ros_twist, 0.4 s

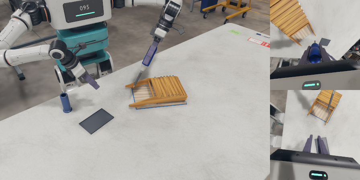R 411 -86 164, 1 49 -87, 100 -1 1, 22. L 469 170 248, 0 -49 -87, 71 -62 35, 37. Base. Camera 1226 -339 809, -67 39 -63, 51 86 0

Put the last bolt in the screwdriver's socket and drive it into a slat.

right_twist: {linear: {x: -0.045, y: -0.197, z: 0.104}, angular: {x: -0.50, y: 0.01, z: 0.01}}
right_gripper: {position: 0.022}
left_twist: {linear: {x: 0.144, y: 0.148, z: -0.008}, angular: {x: 0.52, y: -0.29, z: -0.72}}
left_gripper: {position: 0.027}
cmd_vel: {linear: {x: 0.000, y: 0.000}, angular: {z: 0.000}}
